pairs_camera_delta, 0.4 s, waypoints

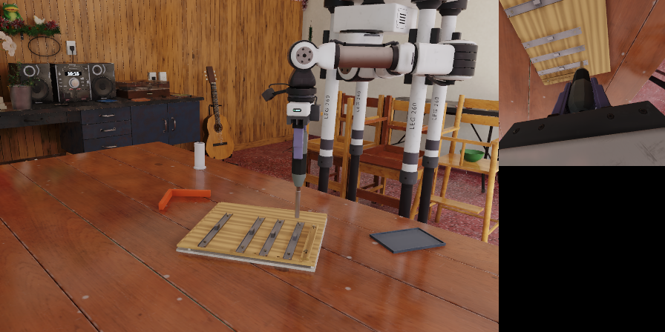R 120 -34 988, 0 97 26, 27 -25 93, 34. Base. Camera 439, 2 -96 -27

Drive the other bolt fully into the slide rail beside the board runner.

position x=-22 y=-2 z=+13 rotation rx=-4.1 ry=+2.1 rz=-8.0 grip=-34 | base forward=+0 left=+0 turn_left=+0.0
